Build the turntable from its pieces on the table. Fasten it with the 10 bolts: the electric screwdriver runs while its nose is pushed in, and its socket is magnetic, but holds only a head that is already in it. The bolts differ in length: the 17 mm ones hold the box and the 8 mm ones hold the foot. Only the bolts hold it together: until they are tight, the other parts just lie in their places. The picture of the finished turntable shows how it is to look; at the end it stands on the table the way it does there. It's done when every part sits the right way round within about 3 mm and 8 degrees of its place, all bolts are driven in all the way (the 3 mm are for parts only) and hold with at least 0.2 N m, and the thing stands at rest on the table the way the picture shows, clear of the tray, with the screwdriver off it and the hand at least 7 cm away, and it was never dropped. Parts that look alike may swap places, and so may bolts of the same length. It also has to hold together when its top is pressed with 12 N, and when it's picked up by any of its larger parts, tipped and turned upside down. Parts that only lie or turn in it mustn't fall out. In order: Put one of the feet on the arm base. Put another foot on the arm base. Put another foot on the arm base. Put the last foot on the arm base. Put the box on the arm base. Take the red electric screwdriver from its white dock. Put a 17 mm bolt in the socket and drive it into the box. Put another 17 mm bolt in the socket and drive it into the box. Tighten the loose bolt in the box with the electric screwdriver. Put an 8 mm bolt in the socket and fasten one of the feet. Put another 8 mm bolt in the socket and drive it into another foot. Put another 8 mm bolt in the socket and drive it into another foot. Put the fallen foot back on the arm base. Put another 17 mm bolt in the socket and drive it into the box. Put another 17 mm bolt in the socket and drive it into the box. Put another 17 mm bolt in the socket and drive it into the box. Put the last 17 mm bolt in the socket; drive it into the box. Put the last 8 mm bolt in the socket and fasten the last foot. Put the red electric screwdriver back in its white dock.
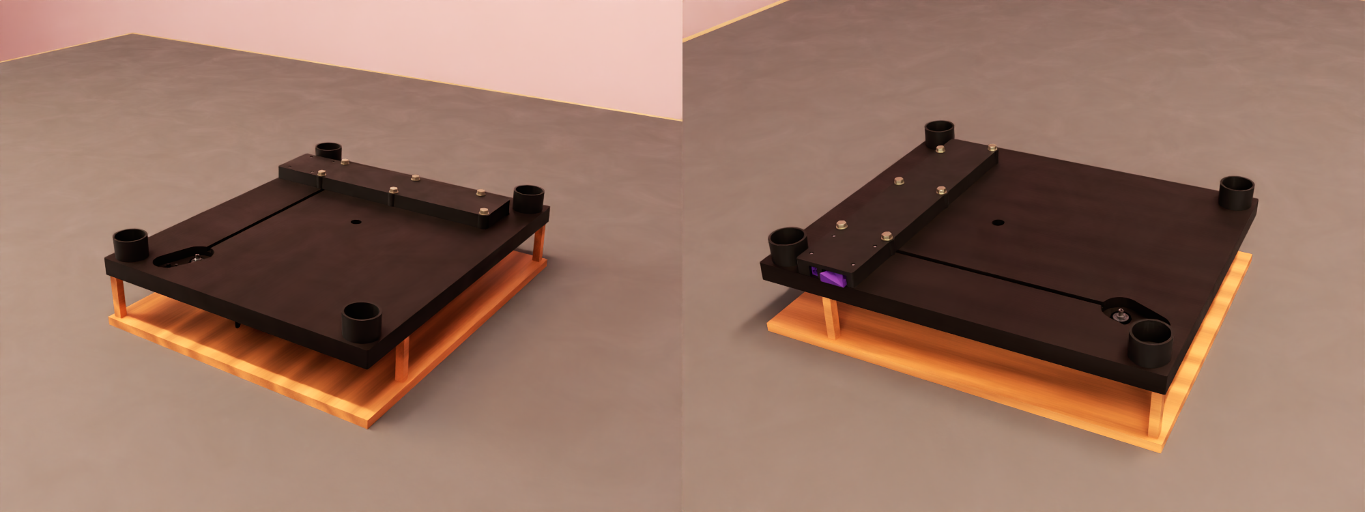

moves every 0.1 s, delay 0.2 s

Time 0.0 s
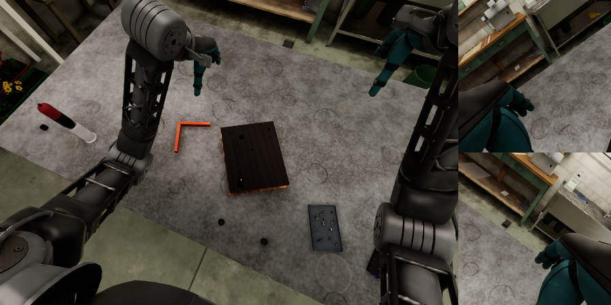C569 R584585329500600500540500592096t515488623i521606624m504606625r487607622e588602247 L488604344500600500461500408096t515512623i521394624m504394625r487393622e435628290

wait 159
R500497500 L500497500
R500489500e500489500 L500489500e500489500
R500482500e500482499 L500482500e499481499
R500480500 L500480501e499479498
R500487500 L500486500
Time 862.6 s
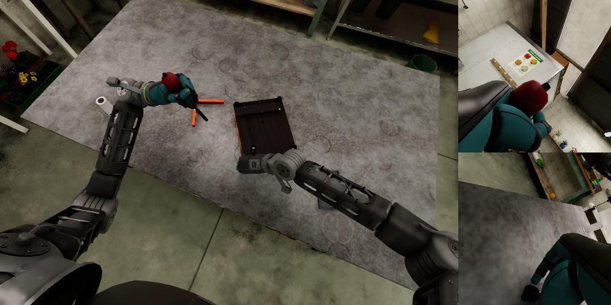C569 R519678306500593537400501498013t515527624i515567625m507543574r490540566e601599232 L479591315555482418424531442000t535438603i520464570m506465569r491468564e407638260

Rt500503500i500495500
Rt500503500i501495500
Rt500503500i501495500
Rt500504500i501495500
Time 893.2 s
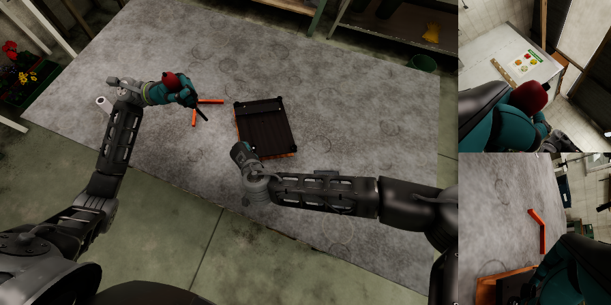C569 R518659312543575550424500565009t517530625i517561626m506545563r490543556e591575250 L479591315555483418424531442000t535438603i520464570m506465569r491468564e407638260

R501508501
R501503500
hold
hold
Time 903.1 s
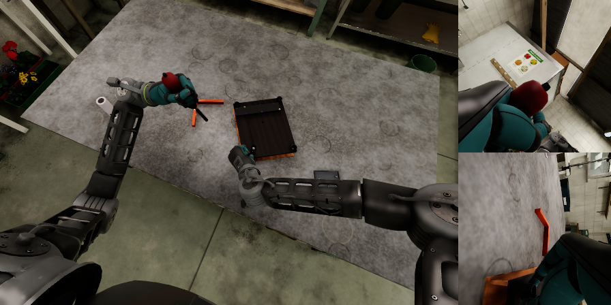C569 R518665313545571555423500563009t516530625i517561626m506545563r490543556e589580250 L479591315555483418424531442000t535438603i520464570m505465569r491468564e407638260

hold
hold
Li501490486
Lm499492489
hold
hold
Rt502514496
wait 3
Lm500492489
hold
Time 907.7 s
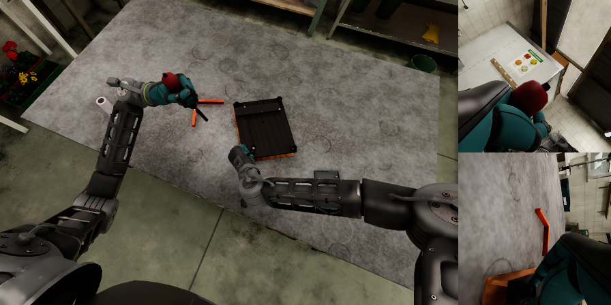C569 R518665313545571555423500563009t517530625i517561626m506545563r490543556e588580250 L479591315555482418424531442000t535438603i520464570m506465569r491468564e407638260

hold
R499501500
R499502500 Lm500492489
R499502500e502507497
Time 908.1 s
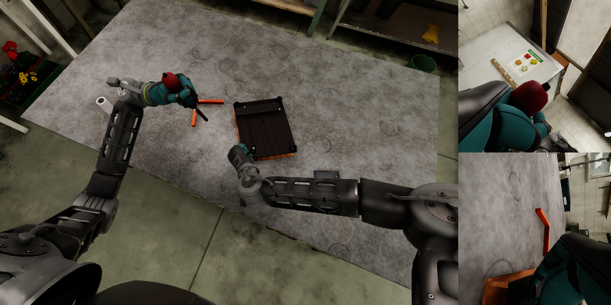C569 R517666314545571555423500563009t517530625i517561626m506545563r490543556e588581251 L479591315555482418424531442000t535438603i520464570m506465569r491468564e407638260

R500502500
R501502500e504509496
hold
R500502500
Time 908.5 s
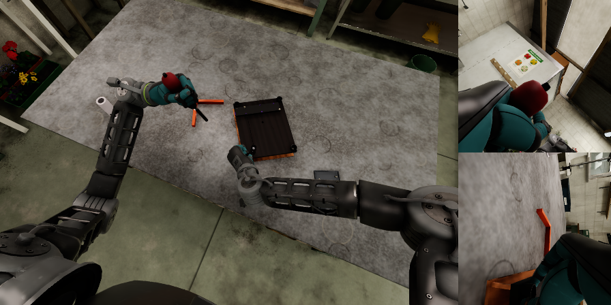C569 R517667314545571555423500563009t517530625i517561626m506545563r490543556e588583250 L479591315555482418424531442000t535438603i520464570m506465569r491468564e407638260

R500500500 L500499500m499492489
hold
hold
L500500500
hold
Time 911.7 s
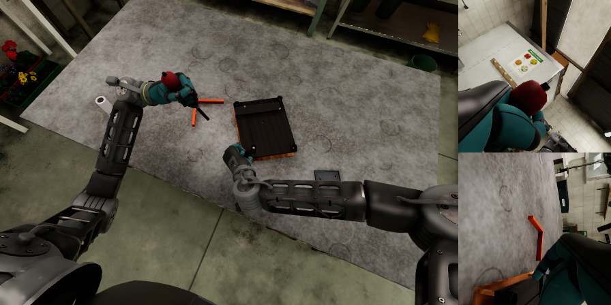C569 R513656309545571555423500563027t515518625i515576626m506543574r490540566e589579250 L479590315555482418424531442000t535435602i520462567m505462567r490465561e407638261

Lm500493492
Lt499495496
hold
Li502492491
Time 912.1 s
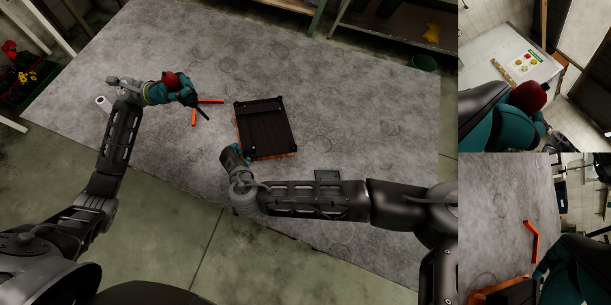C568 R508652309545571555422500563027t515518625i515576626m506543574r490540566e586577253 L476591317555483419425531442000t534435602i520462567m505462567r491465561e404638262

hold
hold
hold
Lr499492494
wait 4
Li501492491
Lt498496497
hold
hold
hold
Lt499496498r499492495
hold
Lm501493491
hold
hold
Lr499492494
hold
hold
hold
Rt500499500i500502500 Lt499496497
Rt499491501i499511501
Rt499480501i499521500
Rt500475499i500522499
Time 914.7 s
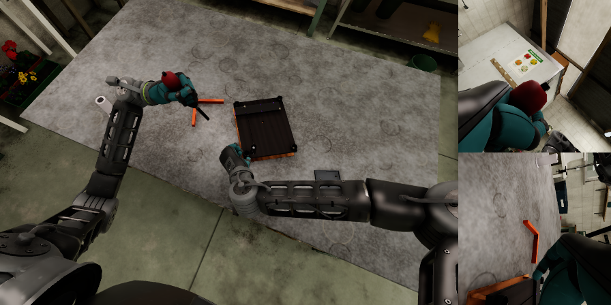C568 R508652309545571555422500563028t515517625i515577626m506543574r490540566e586577253 L476591317555483419425531442000t534435602i520461567m506462567r490465561e404638262

Rt501480497i501518497 Lt499496497m500494491
hold
Li502492491
hold
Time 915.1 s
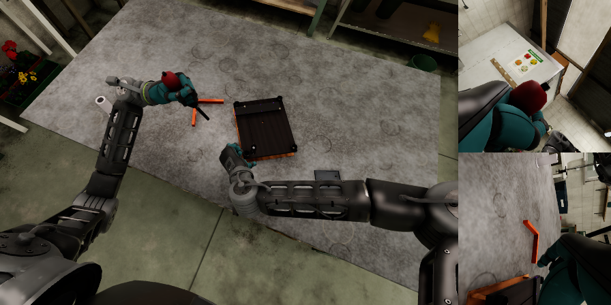C568 R508652309545571555422500563068t515491624i515603624m506543574r490540566e586577253 L476591317555483419425531442000t534435602i520461567m506462567r490465561e404638262

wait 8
Lt498496497
Lm500493492
hold
hold
hold
hold
hold
hold
Li501492491
hold
Lt499497498
hold
hold
hold
hold
hold
hold
hold
Lr500492494
hold
hold
hold
hold
hold
Lt499497499m501493491
hold
hold
hold
R500498500t500503501i500498500 Lt499496497r499492494
R500488500
R500477501
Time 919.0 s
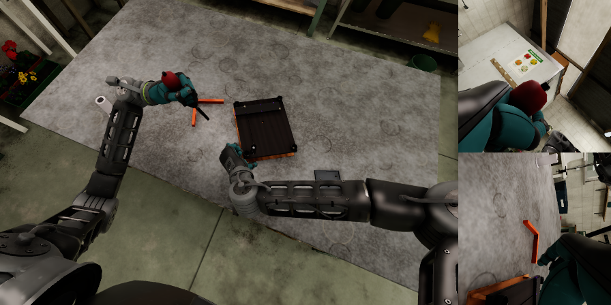C568 R508652309545571555422500563071t515488623i515604624m506543574r490540566e586577253 L476591317555483419425531442000t534435603i520461567m506462567r491465561e404638262

R499471501e503480500
R499471500 Le500499500
R499481500
R500494500 Lt499496497
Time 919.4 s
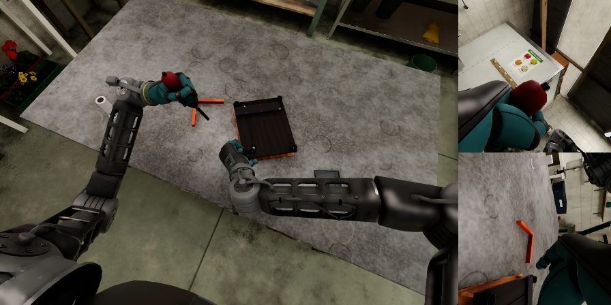C569 R511643307545571555423500563065t515491624i515598626m506543574r490540566e590572251 L479590315555482418424531442000t534435602i520461567m506462567r491465561e407637260

hold
Lm500493491
R500500500
Li502492490
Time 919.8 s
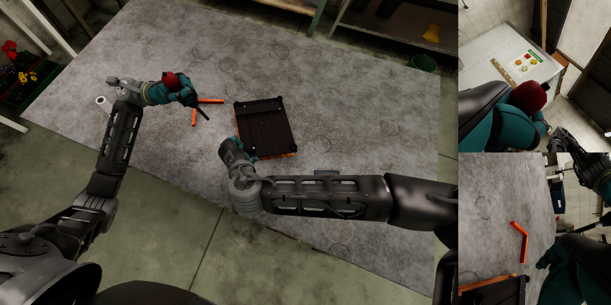C569 R511638308545571555423500563065t515491624i515598626m506543574r490540566e591569250 L479590315555483418424531442000t534435602i520461567m506462567r491465561e407638261

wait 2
Lr499492494 B502500497
Lt498496497 B506500490
B513500479
B521500467
B528501456
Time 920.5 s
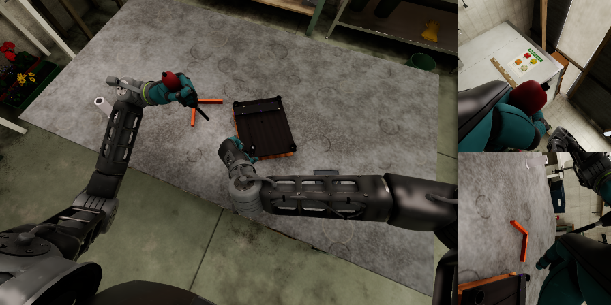C569 R515640307545571555423500563065t515491624i515598626m506543574r490540566e596571250 L483592315555482418424531442000t535435602i520461567m505462566r490465561e412640261

R502499502 Lm500493492 B534503447
B539504439
Li501492491 B544506433
B547509427
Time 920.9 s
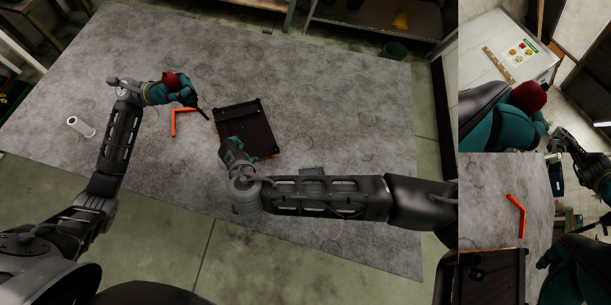C569 R514641305545571555422500563065t515491624i515598626m506543574r490540566e594571249 L482593313555482419425531442000t534435602i520462567m505462566r490465561e411640258

B549512423
B550515421
B549518421
B547521422
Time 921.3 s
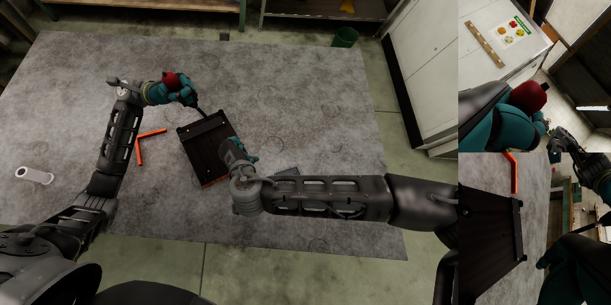C568 R516638308546571554424500564065t515491624i515598626m506543574r490540566e595569250 L484590317554482417424531444000t534435602i520461567m505462567r490465561e412638263

B543522425
B539523430
B534523436
B528521444
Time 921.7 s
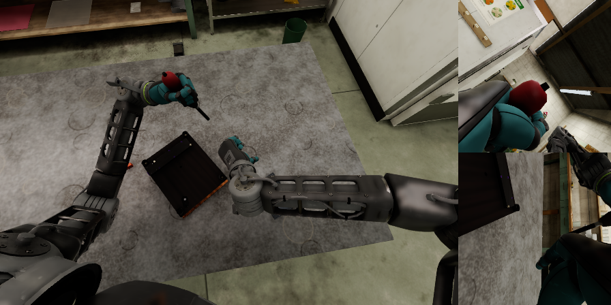C568 R512640311547571553425500566065t515491624i515598626m506543574r490540566e591571251 L481592320552483416422531445000t534435602i520461567m505462567r490465561e408639267

Lt499496498 B522518453
Lr499492495 B517515463
B512511473
Lt499498498 B507507484
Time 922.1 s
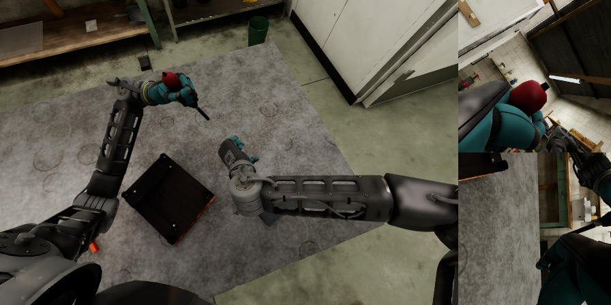C569 R510642311545571555423500564065t515491624i515598626m506543574r490540566e590572254 L478594319555483418424531443000t534435602i520461567m505462567r490465561e407641264

Lt500499499
Lt500500499
hold
Lt499499500
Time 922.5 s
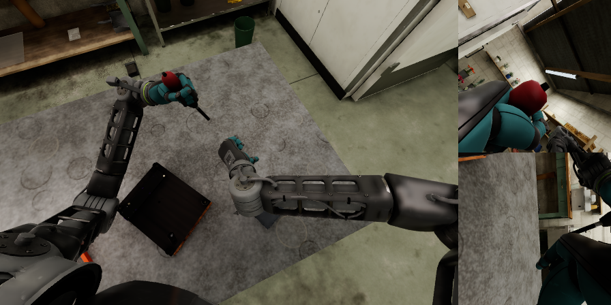C569 R509638306544571555422500563065t515491624i515598626m506543574r490540566e590569250 L477590314556483419425531442000t535435602i520461567m505462567r490465561e407638258

hold
Lr499492494
hold
hold
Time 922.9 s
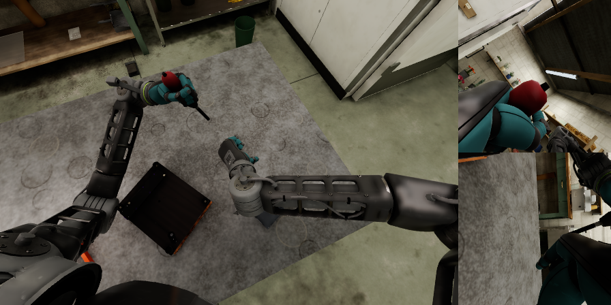C569 R509638306544571555422500563065t515491624i515598626m506543574r490540566e590569250 L477591314556483419425531442000t535436603i520461567m505462567r490465561e406638258

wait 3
Li502492490
Lr500492494
Lm501494491
hold
R500500500499500500500
R501501498496501501500e504508497
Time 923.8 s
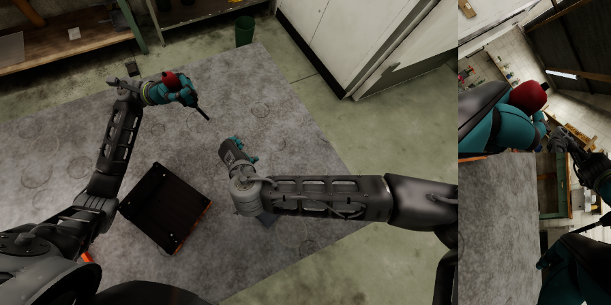C569 R509638306544571555422500563065t515491624i515598626m506543574r490540566e590569250 L477591314556483419425531442000t535436603i520462567m506462566r491465561e406638258

R501502496493502501500e507517493 Le500500500
R502504494490502502500e509523490 Li501492491
R504504493488501503500e511526487
R507507491485501503500e513532483
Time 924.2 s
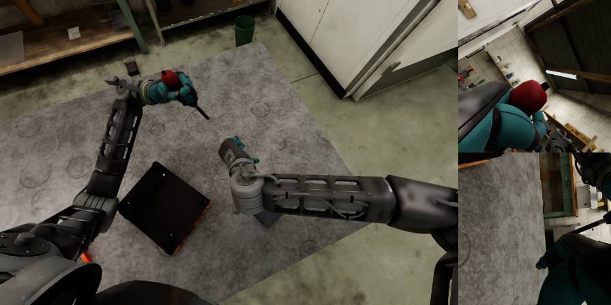C569 R511641304545575549423504564065t515491624i515598626m506543574r490540566e594575248 L479592313556482419425531442000t535436603i520462567m506462566r491465561e408641258

R510506489483500504500e514535479 Lr499492494
R513505488482498506500e514536474 Lm500493492
R517507486482497508500e515537470
R520506485483496509500e514535467
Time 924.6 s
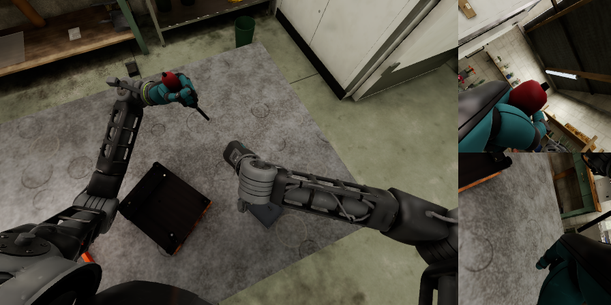C569 R513643299540587530423514562065t515491624i515598626m506543574r490540566e597585242 L477591314556483419425531442000t535436603i520462567m506462566r491465561e407638258

R522506484484495510500e512532464
R524505484485494511500e510528463
R525505484488494512500e509525463
R525504484491494511500e508521465
